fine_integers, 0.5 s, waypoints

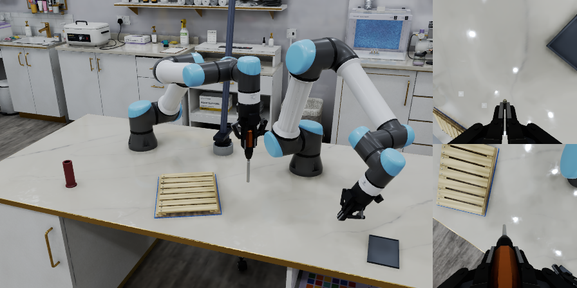R 479 268 294, 1 2 -100, -62 79 1, 30. L 508 616 79, -15 -44 -89, 76 52 -38, 2. Camera 1807 642 905, -85 -32 -41, -34 94 -2
47944,26792,29448,-10242,29547,222,3000,50816,61602,7937,13209,26792,-7285,209

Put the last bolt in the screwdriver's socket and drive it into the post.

47936,26784,29502,-10241,29541,207,2134,50078,52149,8524,4992,29663,-13245,0
